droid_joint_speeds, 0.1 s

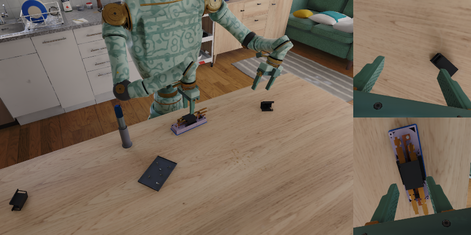R joints 43 16 -64 110 98 -141 34, 351 -40 866, -1 0 -100, -100 -8 1, 45. L joints 23 44 -10 103 114 -132 -111, 419 329 901, -4 -30 -95, 2 95 -31, 87. Torso joints 357. Base. Camera 1122 -447 1517, -71 31 -63, 44 90 -5

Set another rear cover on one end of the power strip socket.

[0.00, 0.00, 0.00, 0.00, 0.00, 0.00, 0.00, 0.59, 0.12, -0.04, -0.11, -0.09, -0.21, -0.27, -0.42, 0.21, 0.001, 0.000, 0.000, 0.00]
